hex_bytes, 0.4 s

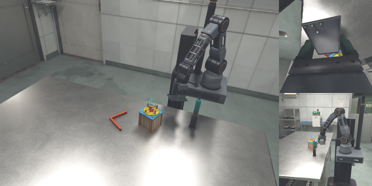R 281 713 1088, -12 99 -10, 26 -6 -96, 78. Base. Camera 872, 3 54 84, 100 -5 0

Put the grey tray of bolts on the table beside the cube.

830758B0B8B1978878476800800800
